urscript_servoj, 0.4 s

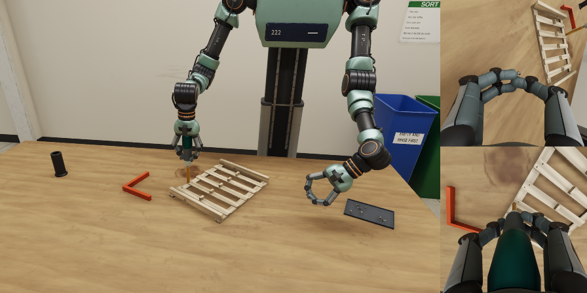R joints -1 24 97 23 -96 -89, 413 -371 130, 0 -3 -100, -4 100 -3, 22, tips 0 -20 145, 12 19 146, -12 18 146. L joints 27 -2 42 46 -74 35, 527 53 72, 1 -71 -71, -65 -54 53, 0, tips 0 4 129, 12 -4 130, -12 -2 130. Torso joints 864. Base. Camera 1306 -138 605, -90 -11 -43, -13 99 1
servoj([-0.0179, 0.4235, 1.7001, 0.4051, -1.6713, -1.5583]) # right
rq_move(211) # right
set_thumb([0.000, -0.020, 0.145]) # right
set_index([0.012, 0.019, 0.146]) # right
set_middle([-0.012, 0.018, 0.146]) # right
servoj([0.4667, -0.0338, 0.7324, 0.7959, -1.2890, 0.6055]) # left
rq_move(255) # left
set_thumb([0.000, 0.004, 0.129]) # left
set_index([0.012, -0.004, 0.130]) # left
set_middle([-0.012, -0.002, 0.130]) # left
set_torso([0.864])
set_base([0.000, 0.000, 0.0000])

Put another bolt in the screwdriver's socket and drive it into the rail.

servoj([-0.0221, 0.4514, 1.6984, 0.4600, -1.6701, -1.5531]) # right
rq_move(242) # right
set_thumb([0.000, 0.003, 0.134]) # right
set_index([0.012, 0.002, 0.139]) # right
set_middle([-0.012, 0.001, 0.140]) # right
servoj([0.4658, -0.0345, 0.7352, 0.7945, -1.2899, 0.6074]) # left
set_thumb([0.000, 0.000, 0.126]) # left
set_index([0.012, 0.001, 0.128]) # left
set_middle([-0.012, 0.001, 0.128]) # left
set_base([0.000, 0.000, 0.0002])
